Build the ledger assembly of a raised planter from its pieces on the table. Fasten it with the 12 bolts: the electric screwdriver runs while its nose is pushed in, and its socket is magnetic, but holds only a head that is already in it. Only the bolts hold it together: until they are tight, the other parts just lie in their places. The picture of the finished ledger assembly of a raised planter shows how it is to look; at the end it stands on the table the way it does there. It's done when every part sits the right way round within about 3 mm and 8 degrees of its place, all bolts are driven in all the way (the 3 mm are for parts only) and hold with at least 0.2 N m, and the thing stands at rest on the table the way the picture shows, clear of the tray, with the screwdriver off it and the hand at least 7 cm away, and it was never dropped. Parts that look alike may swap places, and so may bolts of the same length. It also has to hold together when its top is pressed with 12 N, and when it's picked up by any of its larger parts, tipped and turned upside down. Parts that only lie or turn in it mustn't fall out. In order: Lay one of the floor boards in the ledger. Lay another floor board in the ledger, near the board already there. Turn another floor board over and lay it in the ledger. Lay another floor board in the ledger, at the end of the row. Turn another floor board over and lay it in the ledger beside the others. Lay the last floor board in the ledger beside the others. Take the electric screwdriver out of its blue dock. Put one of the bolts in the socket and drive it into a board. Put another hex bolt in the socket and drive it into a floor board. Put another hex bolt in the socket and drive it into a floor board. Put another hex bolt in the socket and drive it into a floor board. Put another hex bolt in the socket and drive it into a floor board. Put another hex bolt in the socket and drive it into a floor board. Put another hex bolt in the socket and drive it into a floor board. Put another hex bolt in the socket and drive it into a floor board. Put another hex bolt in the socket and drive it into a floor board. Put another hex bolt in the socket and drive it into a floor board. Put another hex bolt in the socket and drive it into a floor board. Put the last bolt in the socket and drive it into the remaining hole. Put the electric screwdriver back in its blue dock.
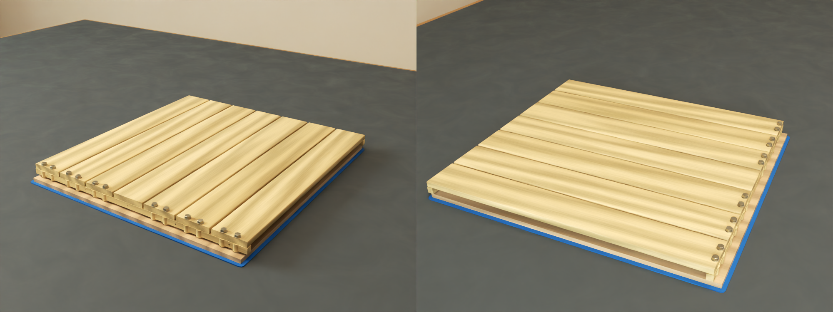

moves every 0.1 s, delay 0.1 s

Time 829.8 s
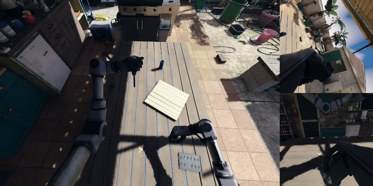C560 R547678261464574443410488541000t516542607i521552609m505544566r488542559l472539553e590645200 L500588341578471445439481423000t536440605i521465572m505466571r490470565l474469559e444622269 E500560

R482494523487512504500
R482494523487512504500
R481495522486511503500
R481495522486511503500
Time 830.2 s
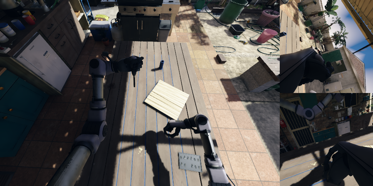C560 R538675271450559436419494558000t516542607i521552609m505544566r488542559l472539553e583648208 L500588341578471445439481423000t536440605i521465572m505466571r490470565l474469559e444622269 E500560

R481494522486511504500
R483494521486510503500
R483495521485510503500
R481495522485510504500
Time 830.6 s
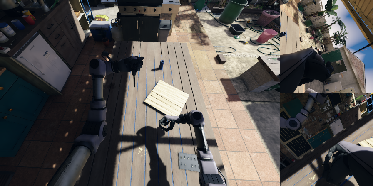C560 R531672280439543434428504569000t516542608i521552609m505544566r488542559l472539553e577649214 L500588341578471445439481423000t536440605i521465572m505466571r490470565l474469559e444622269 E500560

R481496523485510503500
R481496523485510503500
R480497523485509503500
R480498521485508502500t500502499
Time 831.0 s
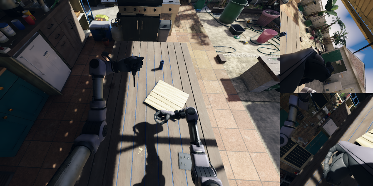C560 R522670290427523435438518576000t516542608i521552609m505544566r488542559l472539553e570650220 L500588341578471445439481423000t536440605i521465572m505466571r490470565l474469559e444622269 E500560

R480498521484508502500
R480498522484509502500
R480497522484508502500
R479497522484508501500
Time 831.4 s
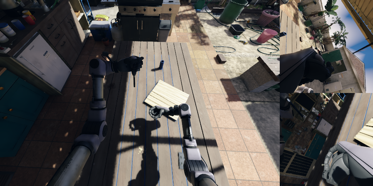C560 R513668299419505441446535577000t516542607i521552608m505544566r488542559l472539553e562650227 L500588341578471445439481423000t536440605i521465572m505466571r490470565l474469559e444622269 E500560

R479497522483508501500
R479497522483508501500
R479497521484507500500
R479497521484507500500
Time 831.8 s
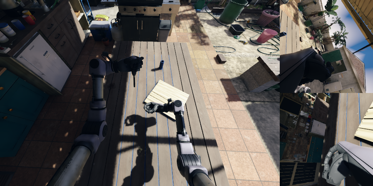C560 R503666310413489451454553571000t516542607i521552608m505544566r488542559l472539553e554648233 L500588341578471445439481423000t536440605i521465572m505466571r490470565l474469559e444622269 E500560

R481497521485507500500
R486498516488505500500
R493498508
hold
